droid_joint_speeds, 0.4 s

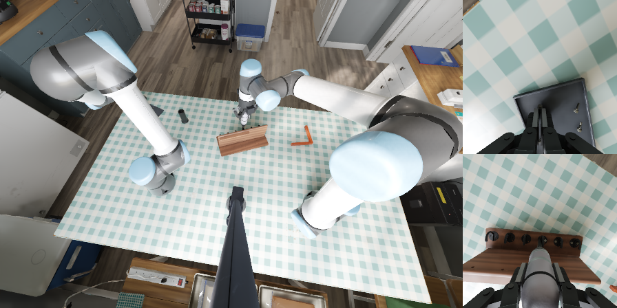R joints 36 13 100 114 91 7, 433 16 183, 2 0 -100, 48 -88 0, 35. L joints -46 23 113 133 90 -170, 521 704 29, -3 -4 -100, 83 -56 0, 2. Camera -100 9 842, 42 6 -91, 15 -99 0

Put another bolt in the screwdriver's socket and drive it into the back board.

[0.00, 0.02, 0.02, 0.04, 0.00, 0.00, 0.69, 0.02, -0.09, -0.03, -0.16, 0.01, 0.10, 1.00]
